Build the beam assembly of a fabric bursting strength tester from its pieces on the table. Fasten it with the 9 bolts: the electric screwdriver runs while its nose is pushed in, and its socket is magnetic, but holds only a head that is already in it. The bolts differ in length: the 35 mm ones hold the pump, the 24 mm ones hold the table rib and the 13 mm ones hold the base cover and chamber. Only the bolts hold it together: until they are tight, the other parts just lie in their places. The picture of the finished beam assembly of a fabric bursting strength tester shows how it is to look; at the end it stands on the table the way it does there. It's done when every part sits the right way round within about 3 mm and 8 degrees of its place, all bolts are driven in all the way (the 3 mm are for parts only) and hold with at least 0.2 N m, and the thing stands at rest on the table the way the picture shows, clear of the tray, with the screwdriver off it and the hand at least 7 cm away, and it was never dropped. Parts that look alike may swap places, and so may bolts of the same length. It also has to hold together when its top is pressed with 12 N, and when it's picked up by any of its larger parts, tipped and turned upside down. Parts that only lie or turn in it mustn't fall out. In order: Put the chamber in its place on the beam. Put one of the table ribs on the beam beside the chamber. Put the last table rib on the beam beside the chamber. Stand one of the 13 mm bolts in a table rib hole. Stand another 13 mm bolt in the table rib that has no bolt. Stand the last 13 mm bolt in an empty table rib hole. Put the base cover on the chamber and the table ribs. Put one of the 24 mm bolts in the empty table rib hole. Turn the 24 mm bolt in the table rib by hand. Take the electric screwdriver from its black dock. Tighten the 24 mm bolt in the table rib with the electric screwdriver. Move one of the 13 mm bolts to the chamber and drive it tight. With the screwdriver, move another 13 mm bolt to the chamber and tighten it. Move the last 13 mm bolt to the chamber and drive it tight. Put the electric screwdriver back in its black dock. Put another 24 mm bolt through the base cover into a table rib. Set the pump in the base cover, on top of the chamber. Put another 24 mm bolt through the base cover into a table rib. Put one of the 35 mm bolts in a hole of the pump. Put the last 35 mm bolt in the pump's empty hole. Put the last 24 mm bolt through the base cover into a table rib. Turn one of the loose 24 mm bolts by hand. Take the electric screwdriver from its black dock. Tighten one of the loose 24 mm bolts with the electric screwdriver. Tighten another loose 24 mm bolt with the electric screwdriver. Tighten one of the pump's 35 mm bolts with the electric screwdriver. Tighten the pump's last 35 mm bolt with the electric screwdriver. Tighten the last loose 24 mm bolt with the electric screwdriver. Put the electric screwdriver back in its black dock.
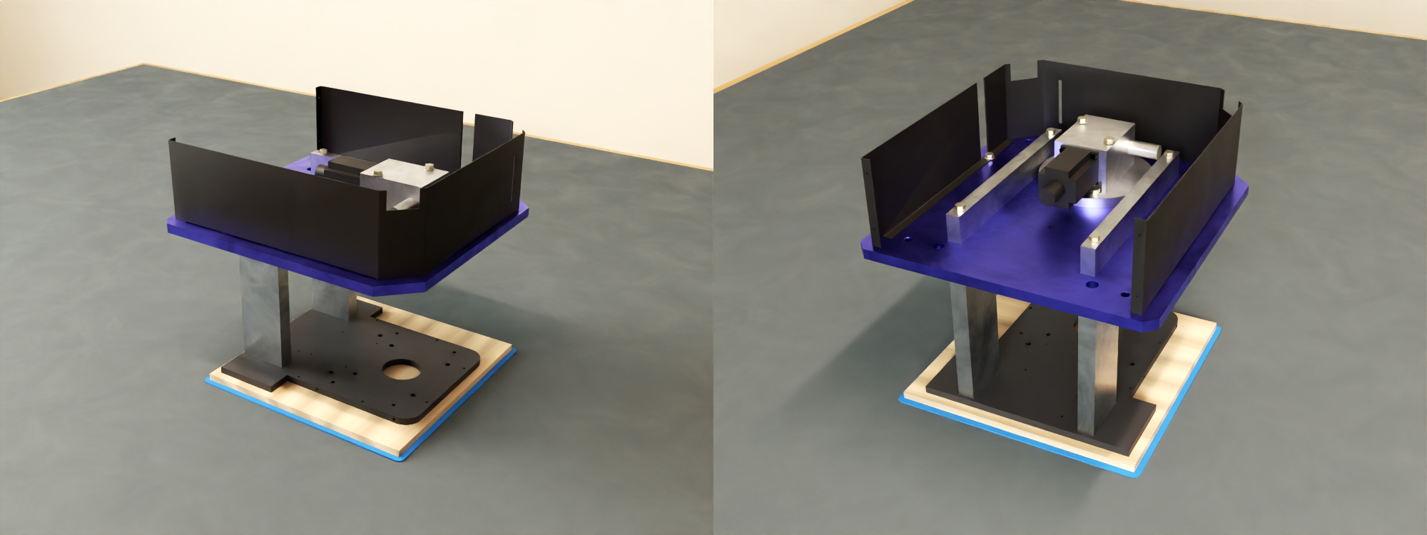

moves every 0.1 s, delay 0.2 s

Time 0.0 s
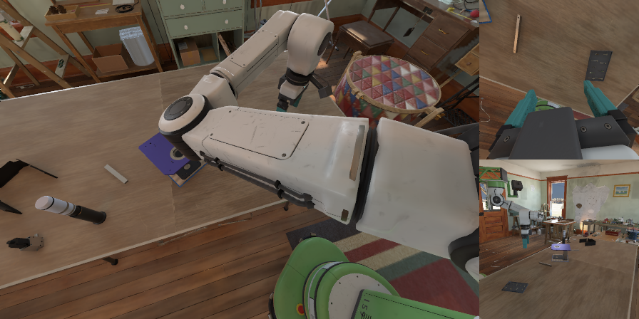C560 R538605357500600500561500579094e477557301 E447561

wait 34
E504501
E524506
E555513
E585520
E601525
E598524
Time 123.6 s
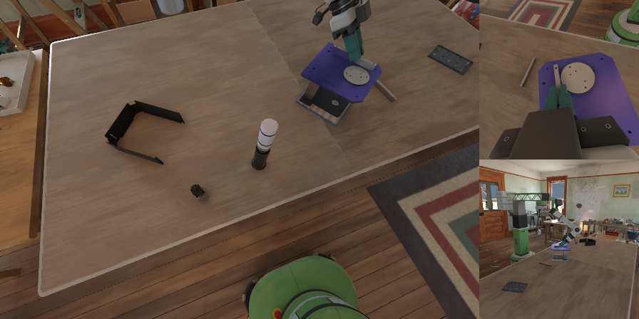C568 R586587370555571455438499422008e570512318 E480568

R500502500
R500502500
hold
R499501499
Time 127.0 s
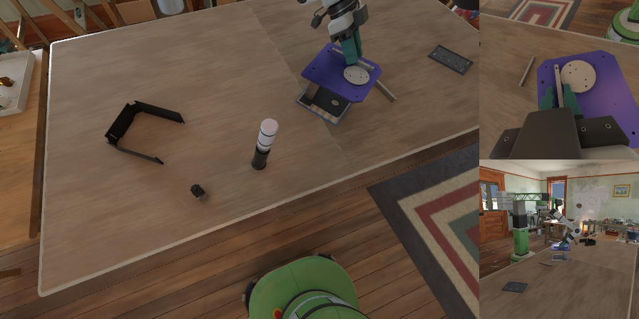C568 R586590370555571456438499422021e570513319 E480568

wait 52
R500499500
R501496500
R501492500
R501486499
R499481499
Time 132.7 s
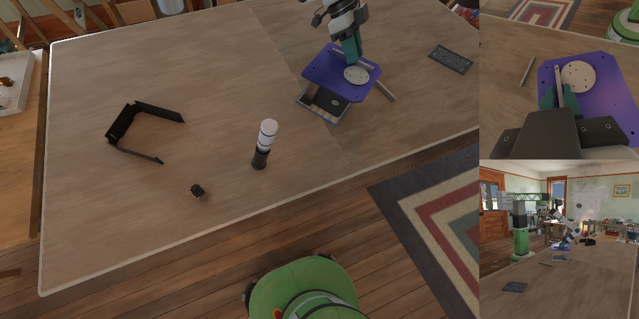C568 R586587370555571456438499422021e570512318 E480568

R499483499
R499489500
R500494500
hold
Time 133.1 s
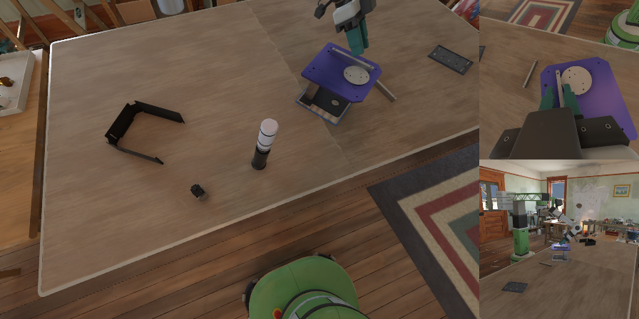C568 R586582370555571456438500422021e571508318 E480568

hold
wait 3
B500497500
B500492500
B500486500
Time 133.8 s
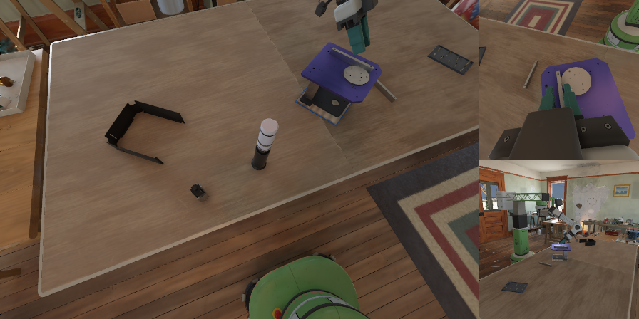C568 R586581370555571456438500422021e571507318 E480568

B500481500
B499477500
B499472500
B500466501
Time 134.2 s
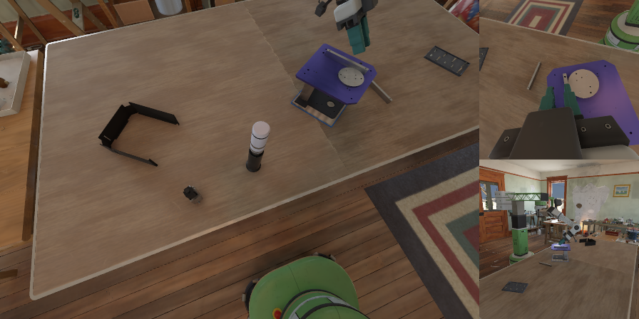C568 R586581369555571456438499422021e571507318 E480568

B500461501
B499458500
B499454500
B499450500
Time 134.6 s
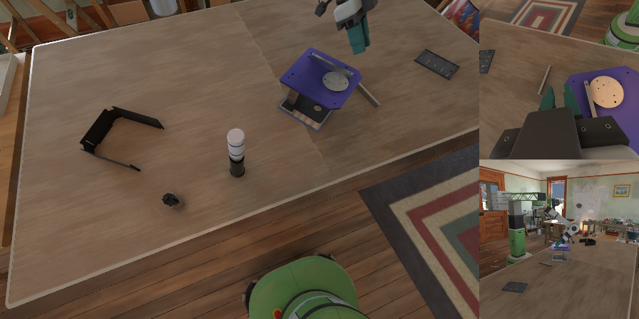C568 R586581370555571456438499422021e574507318 E480568

R500500500 B499446500
B499444500
B499442500
B500439500
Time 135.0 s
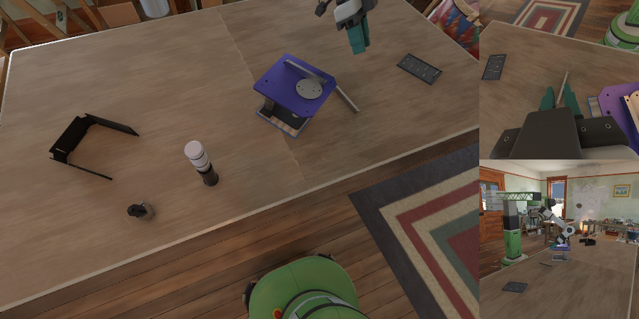C568 R586581369555571456438499422021e571507318 E480568

B500438501
B499437501
B498436500
B499436500
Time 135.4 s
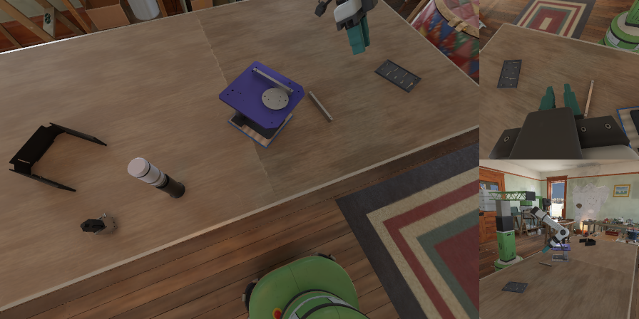C568 R586581369555571456438499422021e575507319 E480568

B499437500
B499437500
B499438500
B499440500
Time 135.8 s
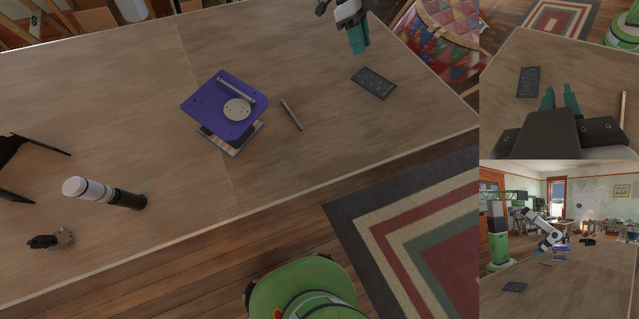C568 R586581369555571456438499422021e575507319 E480568

B499443500
B499445501
B500448501
B500452500
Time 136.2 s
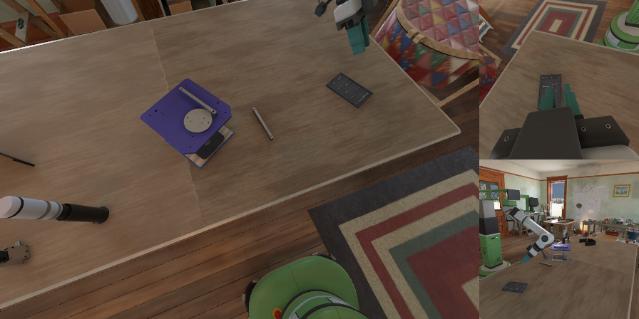C568 R586581369555571456438499422021e574507319 E480568

B499455500
B499459500
B500463500
B500468500
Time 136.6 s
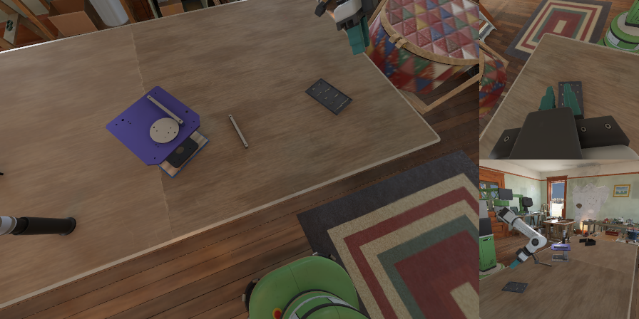C568 R586581369555571456438499422021e573507318 E480568

B499473500
B499478500
B500483500
B500489500
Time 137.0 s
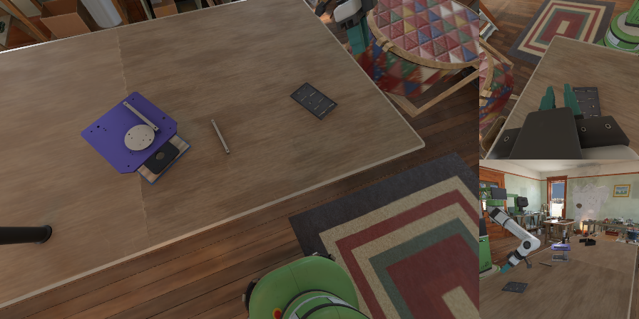C568 R586581369555571456438499422021e572507318 E480568

B500494500
hold
hold
hold
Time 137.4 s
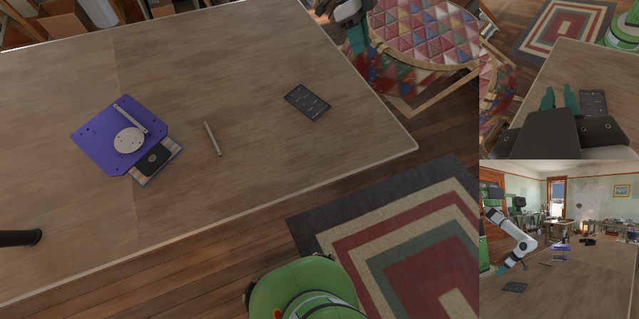C568 R586581369555571456438499422021e571507318 E480568

hold
hold
hold
hold
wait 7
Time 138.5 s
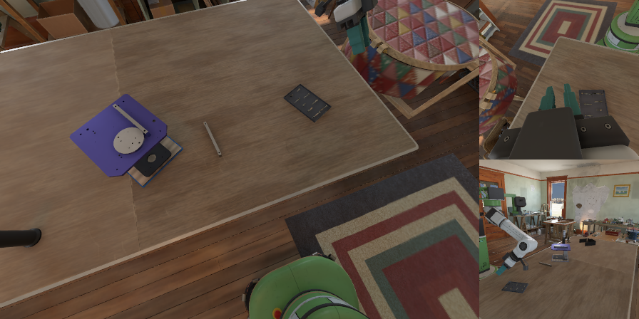C568 R586581369555571456438499422021e571507318 E480568

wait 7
R500500500500500500505
R496501498
R490503496
R481505491497497502500
R472506485494494505500
R464508481489488510500
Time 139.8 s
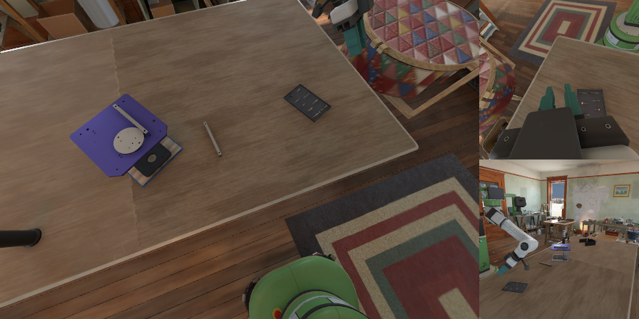C568 R580583367555570455440496420026e571507318 E480568

R459510480484483515500e494498501
R456511478481479518500
R453509476480478519500
R451509475480477520500
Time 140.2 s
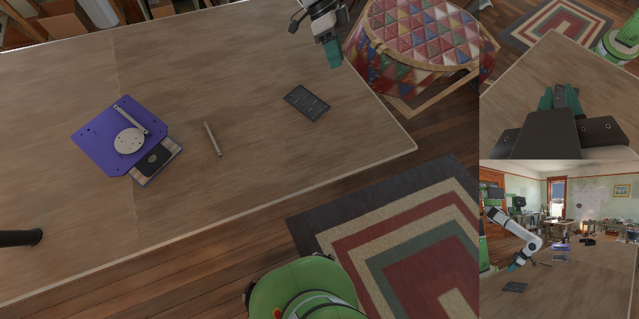C568 R565588359552571453462470412026e569507318 E480568

R451507475480476521500e489507502
R452508475479476522500
R453509475480476522500
R453509476481476522500e487513503
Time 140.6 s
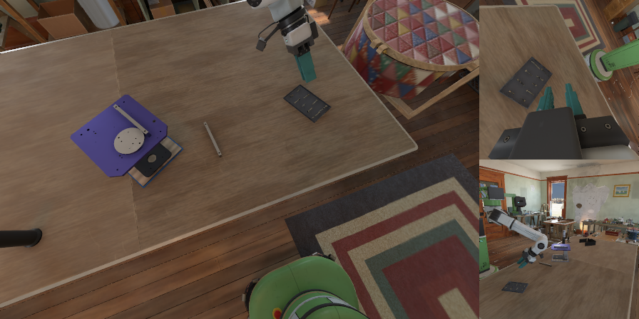C568 R544590349548572449508439421026e565509319 E480568

R454509476481476523500
R454510478481476523500e477509502
R457511480482476523500
R456509481483476524500e478515500
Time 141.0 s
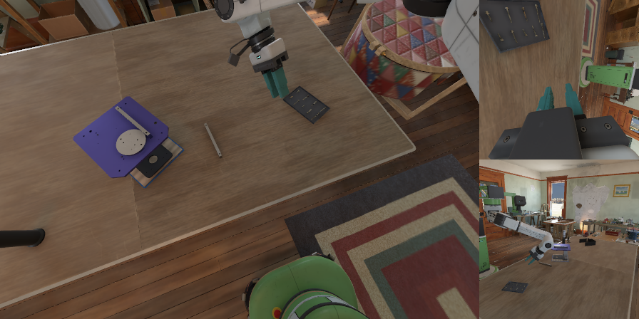C568 R524598338543572445554431452026e558519320 E480568

R458510480483476524500
R457507480483476525500e479518499
R457509480484476525500e474512499
R457512480484476525500
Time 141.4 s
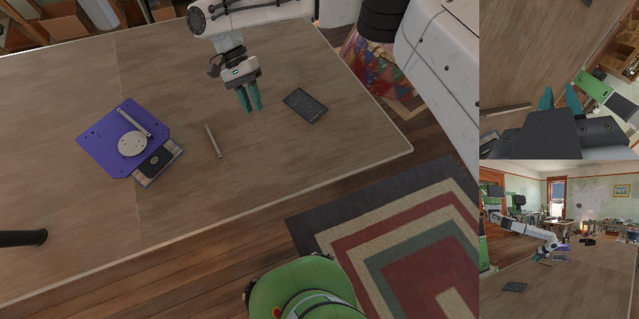C568 R505602330537572441586450494026e548526320 E480568

R457513480485476525500e474520495
R460517481487479523500
R462519483489483519500
R470520487493489512500
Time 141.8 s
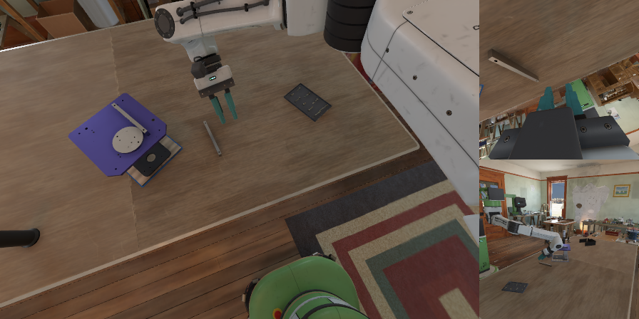C568 R486604321532571438593486533026e536530318 E480568

R478521490497495506500e477515491
R488517495499498503500
R496511498
R500506499
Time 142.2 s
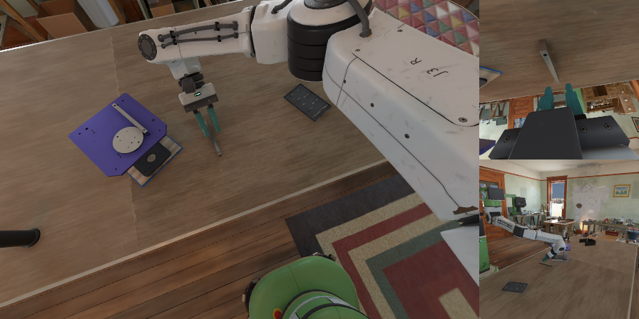C568 R476613317531570436590500544026e527538314 E480568

R500504500
R500502500
hold
hold
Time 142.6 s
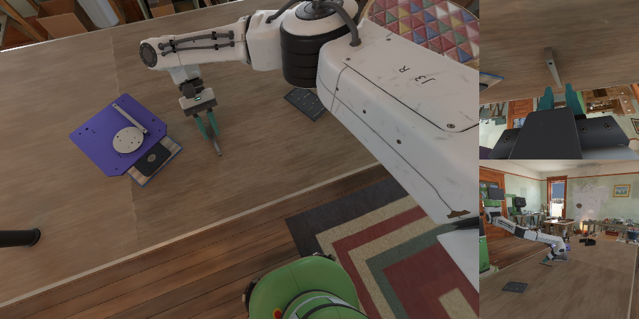C568 R476615317531570436590500544026e526539314 E480568

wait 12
R501501500
R501503500
R501507500
R500510500
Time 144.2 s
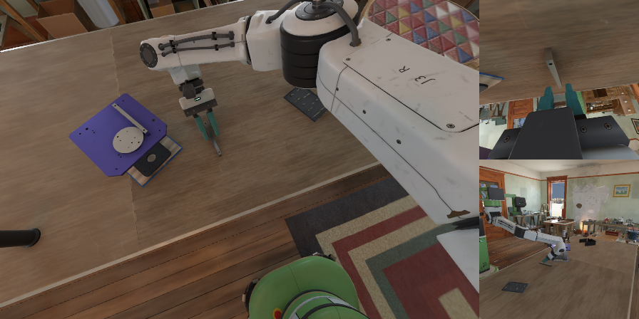C568 R476615317531571436590500544026e526540314 E480568

R500511500501501500500
R500510499
R500507499500500500500
R499504500
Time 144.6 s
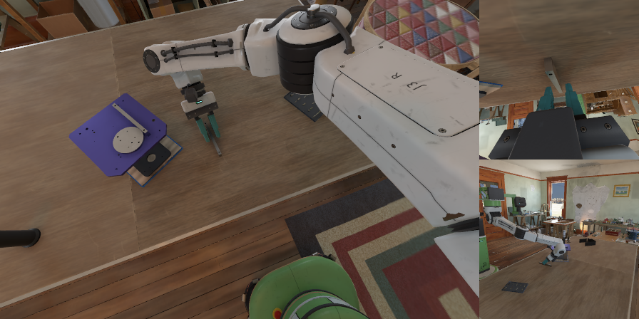C568 R476619317530571436590500543026e525542313 E480568

hold
hold
R500499500500500500474
hold
